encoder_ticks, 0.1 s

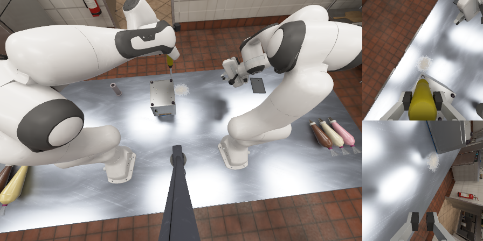R joints -6 6 -9 146 67 55 -37, 494 -364 154, 18 72 -67, 44 54 71, 12. L joints -20 -12 57 126 33 39 -44, 511 -12 382, 24 -40 -89, -86 -51 0, 32. Camera -102 -6 889, 39 -4 -92, -11 -99 0
1978,2111,1948,3705,2809,2677,1631,12,1816,1911,2691,3486,2424,2487,1547,32

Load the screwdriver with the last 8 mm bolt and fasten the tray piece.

1963,2118,1930,3695,2726,2636,1495,12,1815,1912,2693,3486,2420,2486,1550,0
